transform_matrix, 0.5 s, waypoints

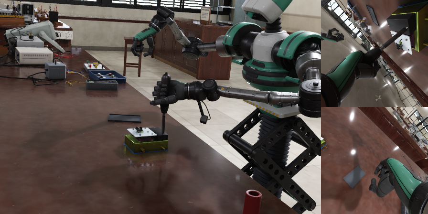R 516 -298 279, 0 0 -100, 100 0 0, 5, tips 18 32 107, 18 62 108, 7 43 75, -10 40 66, -21 39 59. L 619 103 198, 99 -8 -12, 10 98 16, 0, tips 35 -64 103, 20 -39 66, 6 -38 66, -9 -34 62, -22 -32 59. Base. Camera 1106 1400 540, -37 -89 -26, -93 36 8
right matrix: 0.003 1.000 -0.004 0.516 1.000 -0.003 0.000 -0.298 0.000 -0.004 -1.000 0.279; gripper: 0.005; thumb: 0.018 0.032 0.107; index: 0.018 0.062 0.108; middle: 0.007 0.043 0.075; ring: -0.010 0.040 0.066; little: -0.021 0.039 0.059
left matrix: -0.105 0.101 0.989 0.619 0.170 0.982 -0.082 0.103 -0.980 0.160 -0.121 0.198; gripper: 0.000; thumb: 0.035 -0.064 0.103; index: 0.020 -0.039 0.066; middle: 0.006 -0.038 0.066; ring: -0.009 -0.034 0.062; little: -0.022 -0.032 0.059
base: 0.000 0.000 0.000

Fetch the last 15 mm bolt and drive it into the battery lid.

right matrix: 0.003 1.000 -0.005 0.517 1.000 -0.003 0.000 -0.298 0.000 -0.004 -1.000 0.278; gripper: 0.006; thumb: 0.017 0.032 0.107; ring: -0.010 0.041 0.065
left matrix: -0.098 0.097 0.990 0.620 0.164 0.983 -0.080 0.103 -0.982 0.154 -0.112 0.192; thumb: 0.034 -0.065 0.102; index: 0.020 -0.046 0.058; middle: 0.006 -0.045 0.060; ring: -0.010 -0.041 0.055; little: -0.023 -0.041 0.047
